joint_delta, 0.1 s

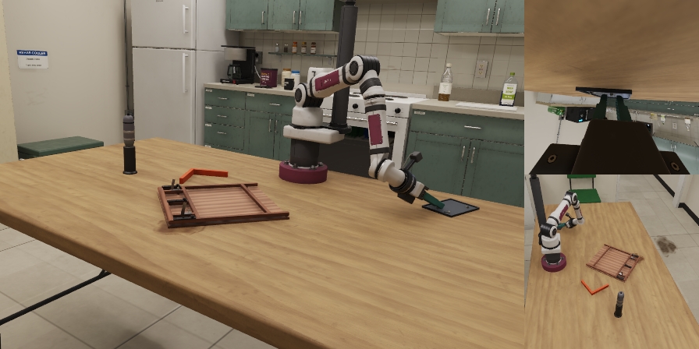R joints -57 65 95 61 74 1, 47 462 21, -73 50 -48, -57 -82 0, 16. Camera 1334 661 406, -82 -51 -26, -54 84 5

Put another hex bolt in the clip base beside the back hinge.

R501505497500500498500
